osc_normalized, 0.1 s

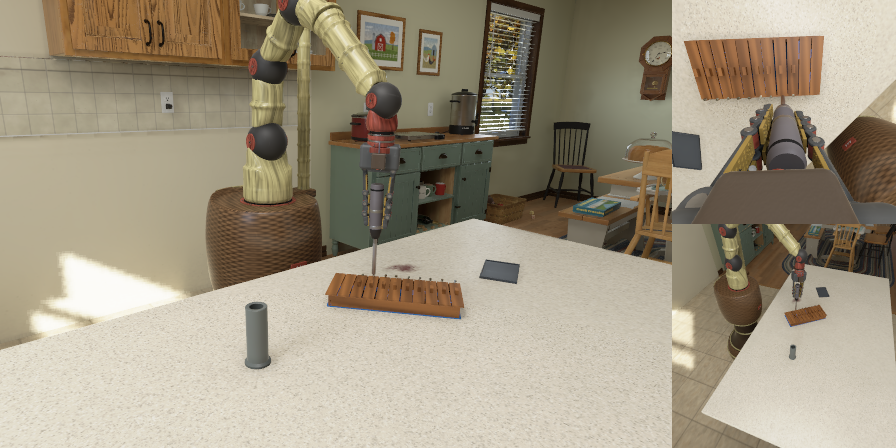R 541 -16 183, -3 0 -100, -78 -63 2, 32. Base. Camera 1313 -823 474, -72 63 -27, 66 76 2

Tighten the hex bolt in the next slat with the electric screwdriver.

[0.000, 0.000, 0.000, 0.000, 0.000, 0.000, 1.00, 0.000, 0.000, 0.000]
